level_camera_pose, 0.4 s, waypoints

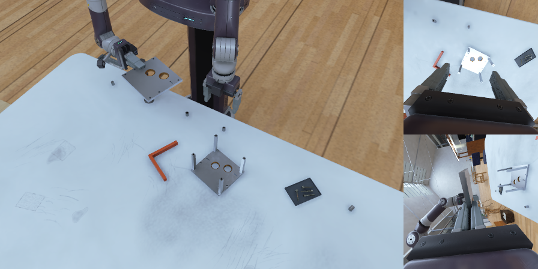R -219 772 842, 70 1 -72, -1 100 1, 9. L 62 794 695, 0 100 0, 87 0 -50, 94. Base. Camera 1863, 0 81 58, 100 0 0
R445693460570501428499600501009 L515699424500600500587500450094 B500500500

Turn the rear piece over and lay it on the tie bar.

R446693460570500429501600500000 L516699423500600500587500450094 B512569501
